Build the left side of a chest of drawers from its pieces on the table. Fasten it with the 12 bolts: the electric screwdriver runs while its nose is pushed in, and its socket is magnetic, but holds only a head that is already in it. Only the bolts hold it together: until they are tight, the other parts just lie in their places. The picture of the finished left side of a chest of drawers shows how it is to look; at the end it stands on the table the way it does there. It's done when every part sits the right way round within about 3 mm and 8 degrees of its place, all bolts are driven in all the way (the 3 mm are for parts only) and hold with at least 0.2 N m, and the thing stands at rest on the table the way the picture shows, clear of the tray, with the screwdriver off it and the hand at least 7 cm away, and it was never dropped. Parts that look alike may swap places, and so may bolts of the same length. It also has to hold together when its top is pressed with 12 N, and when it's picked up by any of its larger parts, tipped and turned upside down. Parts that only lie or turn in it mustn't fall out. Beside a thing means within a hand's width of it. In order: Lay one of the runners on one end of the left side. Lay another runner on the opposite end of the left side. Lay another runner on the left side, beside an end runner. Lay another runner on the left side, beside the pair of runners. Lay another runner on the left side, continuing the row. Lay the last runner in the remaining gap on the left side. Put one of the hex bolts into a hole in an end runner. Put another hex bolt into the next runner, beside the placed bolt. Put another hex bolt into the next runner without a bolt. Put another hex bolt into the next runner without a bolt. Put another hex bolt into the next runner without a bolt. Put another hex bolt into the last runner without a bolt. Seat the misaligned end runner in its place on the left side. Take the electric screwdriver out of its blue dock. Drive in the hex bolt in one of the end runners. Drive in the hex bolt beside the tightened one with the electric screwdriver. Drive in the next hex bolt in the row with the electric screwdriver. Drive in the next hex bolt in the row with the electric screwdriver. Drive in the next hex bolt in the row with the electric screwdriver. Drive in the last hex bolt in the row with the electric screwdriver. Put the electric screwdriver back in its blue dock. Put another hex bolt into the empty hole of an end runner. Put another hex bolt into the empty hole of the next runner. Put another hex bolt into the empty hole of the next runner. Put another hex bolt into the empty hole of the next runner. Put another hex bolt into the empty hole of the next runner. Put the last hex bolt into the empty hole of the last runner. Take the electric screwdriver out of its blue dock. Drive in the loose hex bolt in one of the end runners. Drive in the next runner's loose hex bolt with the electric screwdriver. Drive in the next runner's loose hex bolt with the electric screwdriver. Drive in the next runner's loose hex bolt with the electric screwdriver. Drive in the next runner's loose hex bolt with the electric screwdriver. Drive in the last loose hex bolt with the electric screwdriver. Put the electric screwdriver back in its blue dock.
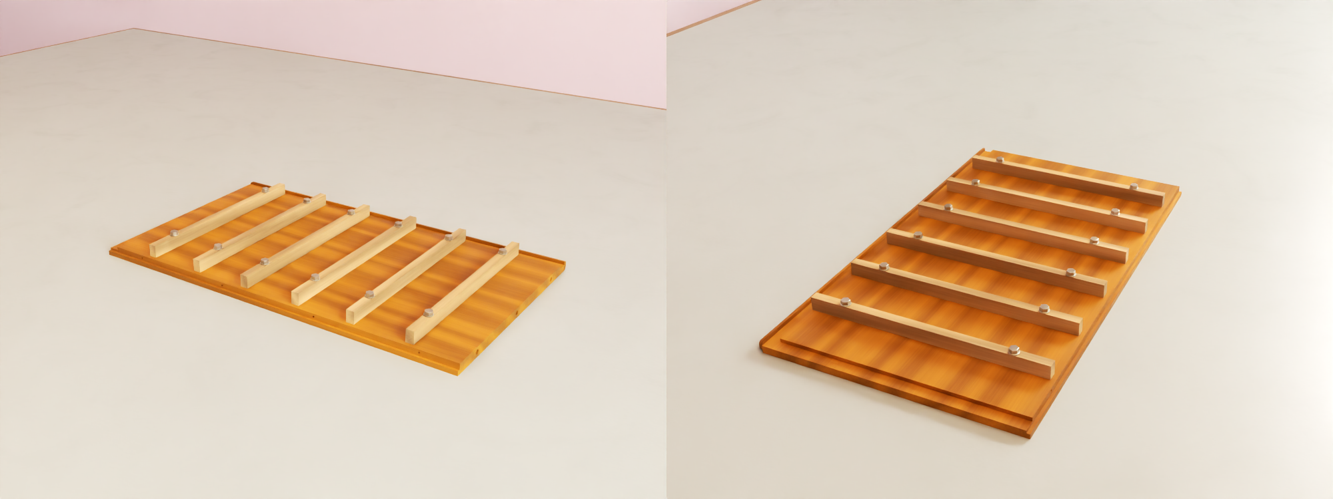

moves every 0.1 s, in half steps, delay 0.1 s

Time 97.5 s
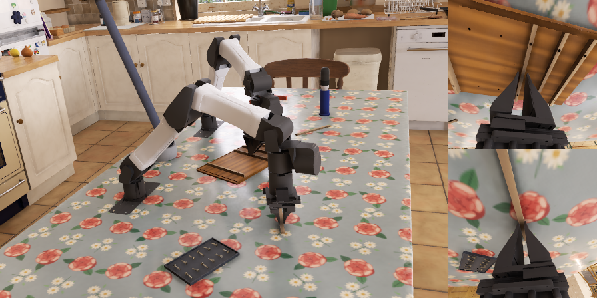C523 R523660500500599486600500495008 L510656606500600499568500574015

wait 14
R494510496 L500476494
R496498495499500503500 L500466494496498495500
R500476500500500500500 L502456493496498491500
R510444513504502494500 L502450493496496484500
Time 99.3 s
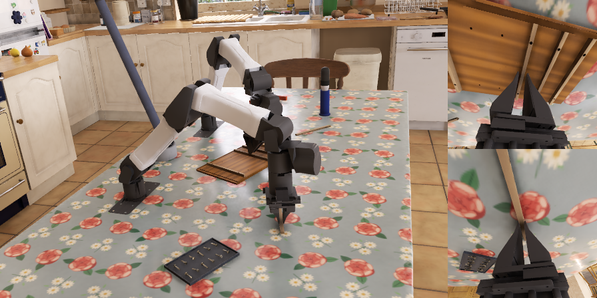C523 R522660500499599486600500495008 L510654606501600499567500574015

R515426537508504488500 L499454492496492478515
R514436568516506487500 L494468491495488472500
R513448598525508486500 L493478492494486468500
R506460620533510487500 L491486493492486464500
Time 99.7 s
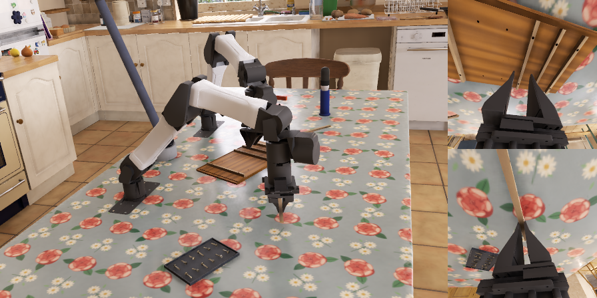C523 R524651507503600494600497492008 L510648605514599498562493578030

R499466627537510490500 L494484490490484463500
R493466623539512491500 L493482488486484465500
R488466621539512495500 L495480487482482464500
R480466619540512497500 L493478488480482465500
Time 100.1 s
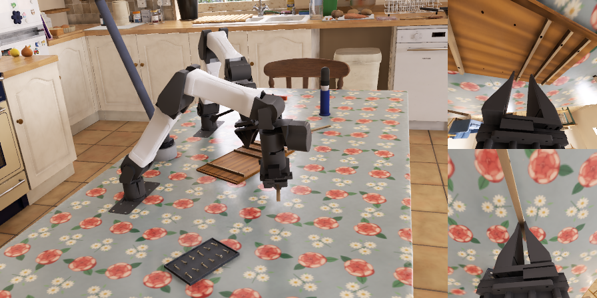C523 R523647529509598518599494485008 L509646603535594495551486585030

R477466623539512500500 L492474486480482465500
R471464623541512501500 L494472485476484466500
R465460619540512504500 L494470485474484467500
R460460612541512505500 L494470485472482468500
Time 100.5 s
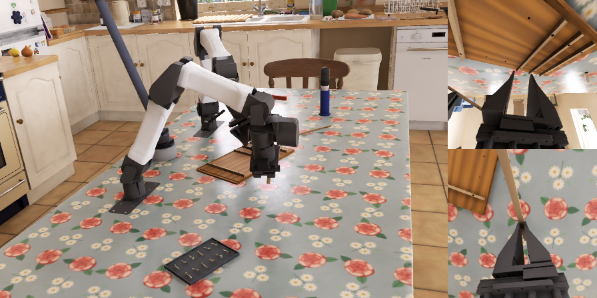C523 R519642551510590542597500477008 L507643600554584489539487591030

R457460603540512508500 L493470481470482469500
R455462593538510509500 L495474476469484471500
R457464577534508510500 L496476474468486474500
R463470560526506507500 L497476471469486476500
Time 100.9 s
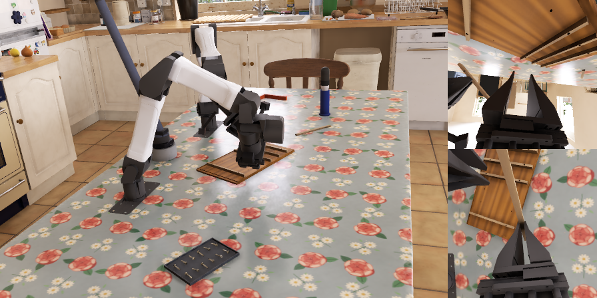C523 R511636570508578562596511473008 L506639597569570483527498596030

R473478541519504503500 L495474470467486476500
R484486524512502502500 L493470471465486477500
R492490512 L489468472463486476500
L488468475463486478500
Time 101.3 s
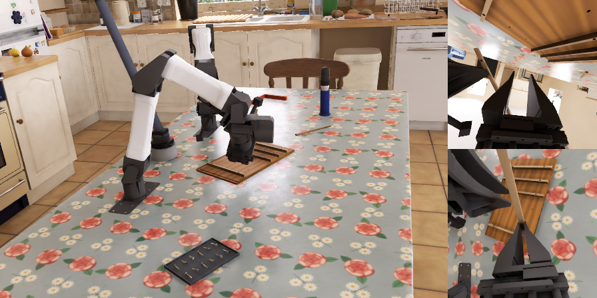C523 R506634576507571570595517473008 L505635591579556477518514597030

L486468475464486480500
L485464478462486480500
L484464481460488481500
L482466486460488481500
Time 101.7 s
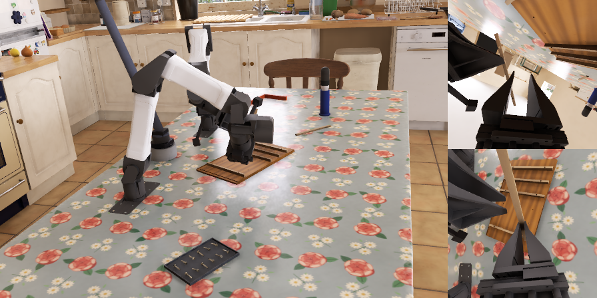C523 R506634576507571570595517473008 L503630586587541474513533593030

L482464488458488482500
L481462490459488484500
L488464492462490485500
L501472497470490488500
